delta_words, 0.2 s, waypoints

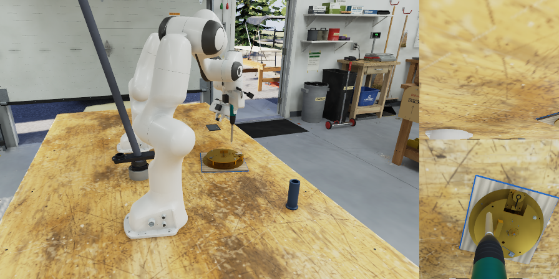R 119 397 1412, 3 100 1, 31 1 -95, 29. L 58 549 1742, -38 85 -37, 67 -2 -74, 13. Camera 654, 0 37 93, 100 0 0

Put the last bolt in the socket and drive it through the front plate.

R right 2 down 18 near 7 tipaway 0 close 28 L left 1 down 13 away 45 tipaway 9 cw 14 tipright 11
